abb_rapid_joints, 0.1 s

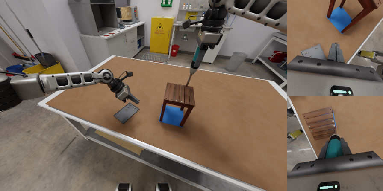R joints 108 36 -94 69 -79 101 -40, 536 -239 340, 1 0 -100, 96 -27 1, 34. L joints 81 36 -98 89 -66 47 -33, 482 38 138, 1 -64 -77, -95 -24 19, 2. Torso joints 414. Base. Head 0 44. Camera 121 0 531, 72 0 -70, 0 -100 0
T_ROB_R: MoveAbsJ [108.4,35.9,-93.9,69.1,-78.6,101.3,-40.2], vmax, fine, tool0;
T_ROB_R: g_MoveTo 34.0;
T_ROB_L: MoveAbsJ [81.3,36.4,-97.9,88.5,-66.4,47.3,-33.3], vmax, fine, tool0;
T_ROB_L: g_MoveTo 1.8;
Set_torso [414.4];
Set_base [0.0,0.0,0.0];
Set_head [-0.1,44.1];

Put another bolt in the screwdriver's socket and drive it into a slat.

T_ROB_R: MoveAbsJ [108.0,35.9,-94.0,69.3,-78.7,100.9,-40.1], vmax, fine, tool0;
T_ROB_R: g_MoveTo 1.1;
T_ROB_L: MoveAbsJ [77.0,35.6,-91.9,86.4,-60.3,48.1,-44.3], vmax, fine, tool0;
T_ROB_L: g_MoveTo 0.0;
